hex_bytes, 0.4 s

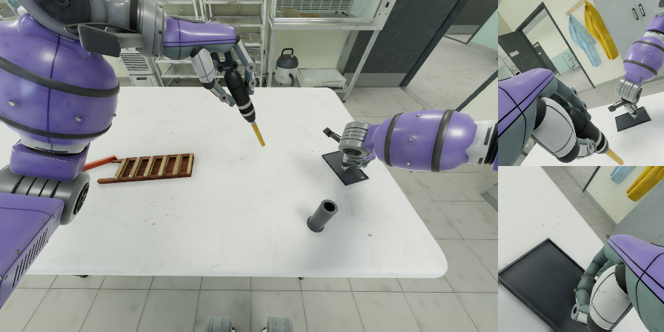R 359 465 382, 3 100 1, 88 -3 47, 0, tips 17 39 106, 19 52 108, 6 44 69, -10 41 62. L -17 148 304, 41 90 12, -79 42 -44, 22, tips 15 -25 124, 24 -62 125, 6 -61 126, -10 -43 56. Base. Head 0 50. Camera 1239, 0 77 64, 100 0 0

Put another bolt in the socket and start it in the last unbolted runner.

8087E2749864858780FFF800800800800800800800800800800800800800800800800800800EDD800800800800800800800800800800800800800800800800800
